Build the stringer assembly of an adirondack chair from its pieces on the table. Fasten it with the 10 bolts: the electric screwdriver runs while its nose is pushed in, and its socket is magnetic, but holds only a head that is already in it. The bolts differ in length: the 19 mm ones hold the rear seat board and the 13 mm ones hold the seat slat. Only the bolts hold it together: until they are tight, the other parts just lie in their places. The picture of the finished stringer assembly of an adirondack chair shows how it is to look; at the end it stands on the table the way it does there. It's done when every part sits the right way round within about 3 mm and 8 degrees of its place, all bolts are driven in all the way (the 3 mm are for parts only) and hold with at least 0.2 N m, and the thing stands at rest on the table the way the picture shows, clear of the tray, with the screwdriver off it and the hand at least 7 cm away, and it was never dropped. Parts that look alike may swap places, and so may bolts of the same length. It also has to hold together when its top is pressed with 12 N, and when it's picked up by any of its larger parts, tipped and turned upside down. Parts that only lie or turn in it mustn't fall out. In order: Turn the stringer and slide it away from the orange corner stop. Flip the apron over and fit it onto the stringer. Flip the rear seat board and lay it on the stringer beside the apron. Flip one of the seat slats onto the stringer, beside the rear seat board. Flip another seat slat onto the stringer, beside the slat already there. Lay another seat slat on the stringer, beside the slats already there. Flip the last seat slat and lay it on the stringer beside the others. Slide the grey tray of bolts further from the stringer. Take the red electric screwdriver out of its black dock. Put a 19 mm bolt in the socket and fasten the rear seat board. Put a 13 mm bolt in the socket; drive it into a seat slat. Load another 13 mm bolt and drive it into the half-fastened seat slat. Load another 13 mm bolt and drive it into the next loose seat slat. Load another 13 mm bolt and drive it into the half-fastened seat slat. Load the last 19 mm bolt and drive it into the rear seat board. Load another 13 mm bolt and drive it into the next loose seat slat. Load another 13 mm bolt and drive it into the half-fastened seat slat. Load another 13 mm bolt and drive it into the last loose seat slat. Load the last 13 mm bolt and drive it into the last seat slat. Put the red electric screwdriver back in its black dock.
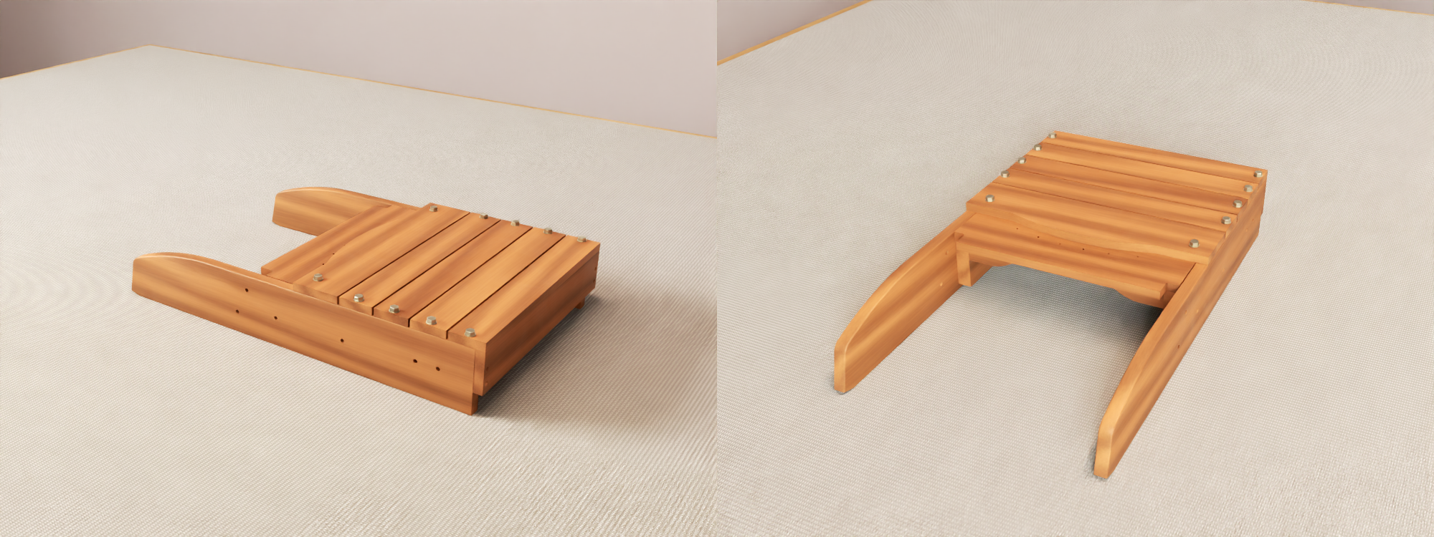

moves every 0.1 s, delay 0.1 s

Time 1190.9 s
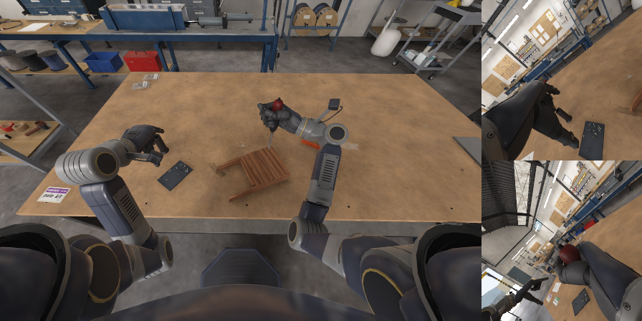C555 R511581347403496476476494597000t535565602i520538568m506537568r491532565l479530562e549628271 L432603333500594534501534406071t515511623i515395624m506457574r490460566l479461559e439631256 E500555

Lt500486498i500511501
Lt499489493i499511496
Lt500489485i499510491
Ri501508487 Lt500489485i500513483
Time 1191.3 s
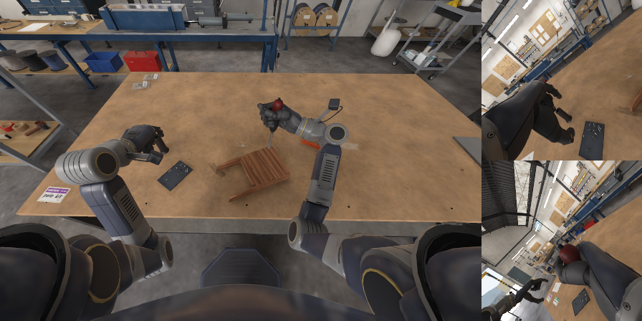C555 R511581347403496476476494597000t534565602i520538568m506537568r491532565l479530562e549628271 L432603333500594534501534406044t515493620i515411624m506457574r490460566l479461559e439631256 E500555

Lt501488489i501511486
Lt502488495i502510491
Rl499508485 Lt502489498i502510497
Rm499506487 Lt501490499i501511499
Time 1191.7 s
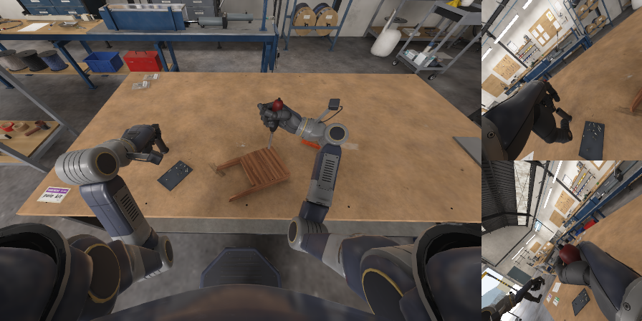C555 R511581347403496476476494597000t534565602i520538568m506537568r491532565l479530562e549628271 L432603333500594534501534406022t517478607i516426608m506457574r490460566l479461559e439631256 E500555

Li501512500
Li501510500
Lt500496500i500505500
Lt500495500i500504500
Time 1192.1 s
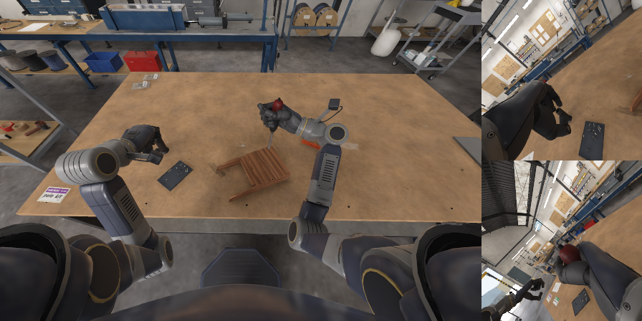C555 R511581347403496476476494597000t534565602i520538568m505537568r491532565l479530562e549628271 L432603333500594534501534406007t517470606i518439608m506457574r490460566l479461559e439631256 E500555

Rm500506487 Lt500501499i501505498r500500499
Lt501494496i502513494m500500497r500500497l500499498
Lt502486491i504517489l501500497
Lt502485492i503513492m500500497r500500497l501500497
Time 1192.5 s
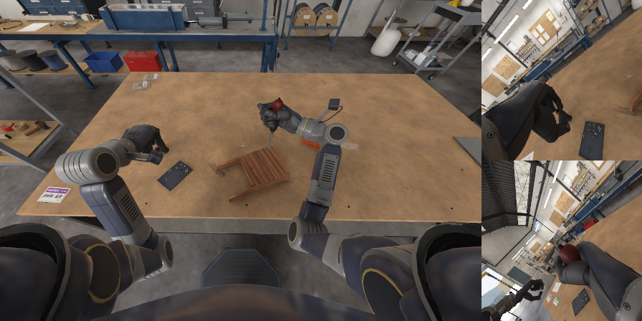C555 R511581347403496476476494597000t534565602i520538568m505537568r491532565l479530562e549628271 L432603333500594534501534406000t518465604i520448604m507457572r490460564l479461558e439631256 E500555

Lt499504503i498491505m500500502r500500502l500500502
Lt499503504r500500502
Rm501506487 Lt499503503
Ri502508487 Lm500500501r500500501
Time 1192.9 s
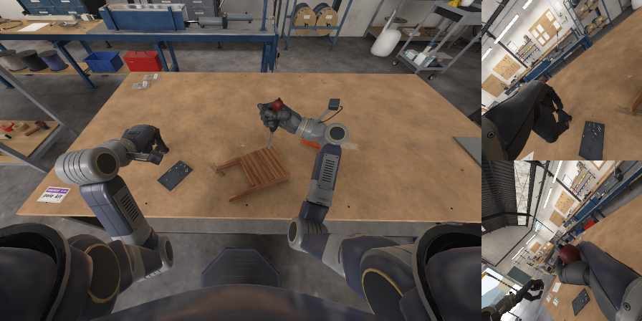C555 R511581347403496476476494597000t534565602i520538568m505537568r491532565l479530562e549628271 L432603333500594534501534406000t518464606i519443607m507457573r490460565l479461559e439631256 E500555

hold
Le506499501
Rt499510493l500509485
hold
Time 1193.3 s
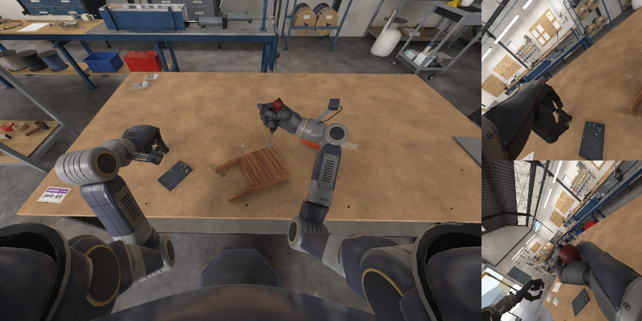C555 R511581347403496476476494597000t535565602i520538568m506537568r491532565l479530562e549628271 L432603333500594534501534406000t517464606i518442608m507457574r490460566l479461560e440631256 E500555

Ri501508487
Rm500506487
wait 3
Ri500508487
Rm499506487
Rt498510494l499508485
hold
L499500499
Rt498510493 L496504501499500500500
L492509505498500500500
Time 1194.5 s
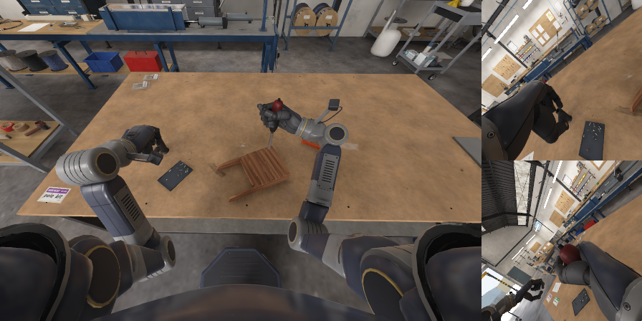C555 R511582347403496476476494597000t535565603i520538568m505537568r491532565l479530562e549628270 L431604334500594534501534406000t517464606i518442608m507457574r490460566l479461560e441631256 E500555

Rm500506487 L486516509496500500500
L481523513495500500500
Ri501508487 L477527516494500500500
Rt498510492 L475529517494500500500
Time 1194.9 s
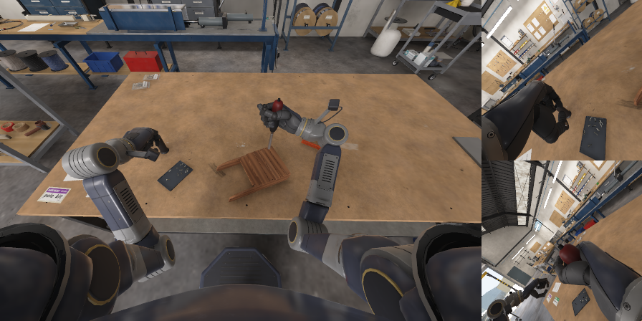C555 R511582347403496476476494597000t534565603i520538568m505537568r491532565l479530562e549628271 L424612338500596527501527404000t517464606i518442608m507457574r490460566l479461560e440631256 E500555

L474530518494499500500
Rm501506487r499507484 L474530518493499500500
L474530518493500501500
L473530518494500501500
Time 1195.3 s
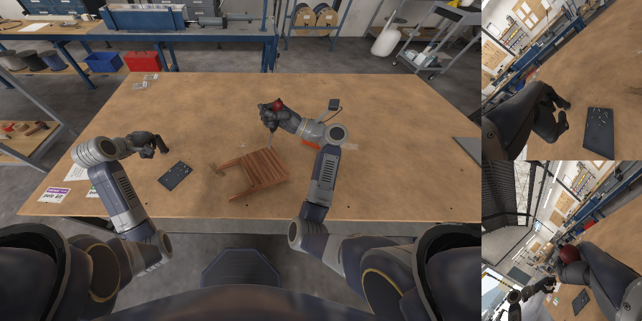C555 R511582347403496476476494597000t534566602i520538568m506537568r491532565l479530562e549628270 L413626346500599516502516401000t517464606i518442608m507457574r490460566l479461560e438630259 E500555

L473531518494499500500
Rt499509494 L474531518494499500500
L476531518494500501500
L478530516494500501500
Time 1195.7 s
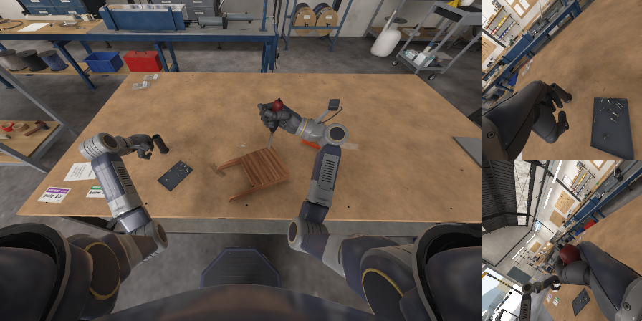C555 R511582347403496476476494597000t534565602i520538568m506537568r491532565l479530562e549628270 L401640354501600506502506400000t517464606i518442608m507457574r490460566l479461560e433628265 E500555

Rl500509485 L483529512496500500500
Rm500506487 L489527507498500500500
Ri502508487 L494521503499499501500
L498514501
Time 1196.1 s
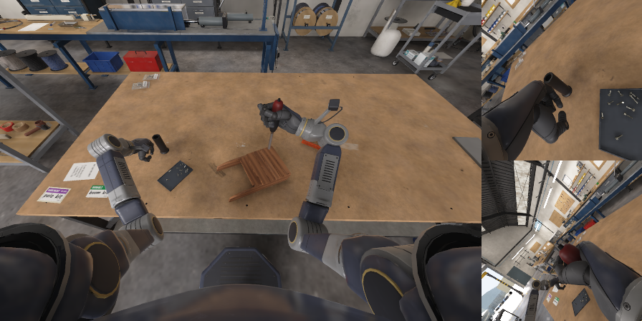C555 R511582347403496476476494597000t535565602i520538568m506537568r491532565l479530562e549628270 L394653359501600500502500400000t517464606i518442608m507457574r490460566l479461560e430625269 E500555

L501506499
hold
Ri501508487 L501499499
hold
hold
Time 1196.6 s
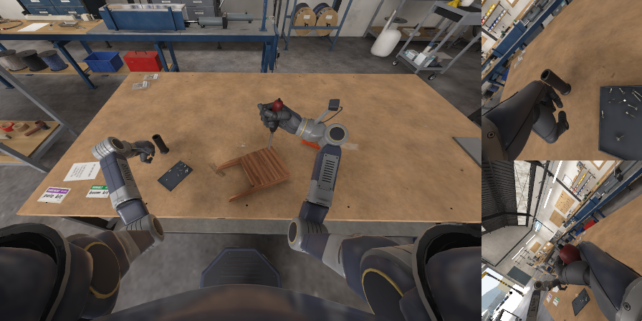C555 R511582347403496476476494597000t535565602i520538568m506537568r491532565l479530562e549628270 L394656359500600500502500400000t517464606i518442608m507457574r490460566l479461560e430626269 E500555

Rr500508484
Rm499506487l499508485
hold
hold
hold
hold
hold
Rt499509494i500508487m500506487
hold
hold
hold
hold
Ri501508487
hold
Rm501506487l500509485
hold
hold
Rr499507484
hold
hold
hold
Rm500506487
hold
Rt498509495l499509486
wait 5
Rt499510493m499506487
hold
hold
Rr500507484
Rt499510493 Li500501501
Rm500506487 Lt501497496i499502508
Rt499510492 Lt502493487i499507514
Lt503492482i499506515
Lt502495481i500509508l499500500
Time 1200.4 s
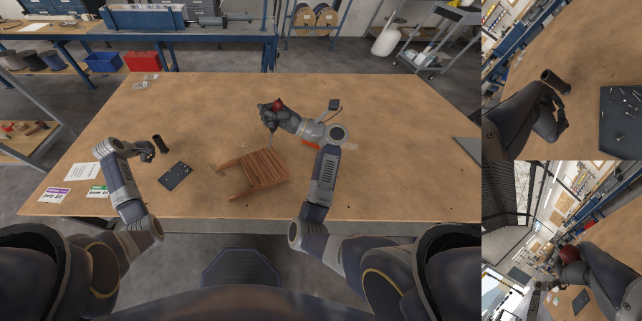C555 R511582347403496476476494597000t535565602i520538568m505537568r491532565l479530562e549628270 L394656359500600500502500400000t519459598i517444620m507457574r490460566l479461560e430626269 E500555

Lt502498487
Lt501499492
Lt501500496
Rt498509494m501506487
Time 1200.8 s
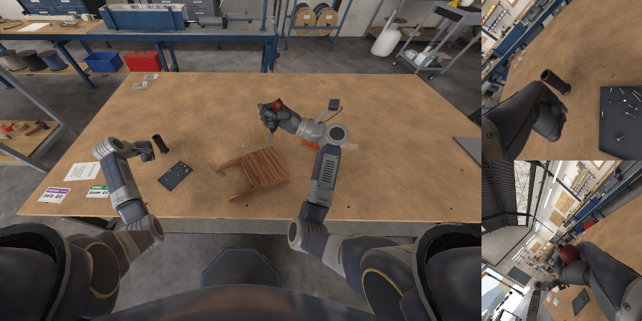C555 R511582347403496476476494597000t535566602i520538568m505537568r491532565l479530562e549628270 L394656359500600500502500400000t521456582i517452625m507457574r490460566l478461560e430626269 E500555

hold
L505499498501500500500
Ri502508487 L511500496503501500500
L521502494506501500500
L530503492508500500500
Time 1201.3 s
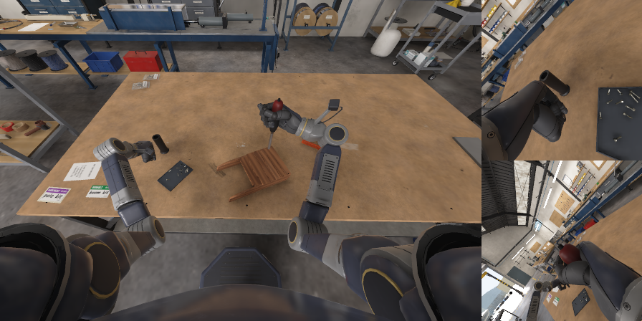C555 R511582347403496476476494597000t535565602i520538568m506537568r491532565l479530562e549628270 L396656359500600502502502400000t521456580i517452625m507457574r490460566l478461560e432627267 E500555

Ri501508487 L538504490510500500500
Rm500506487 L542504488512500500500
L543505488512500500500
L542506489512500500500
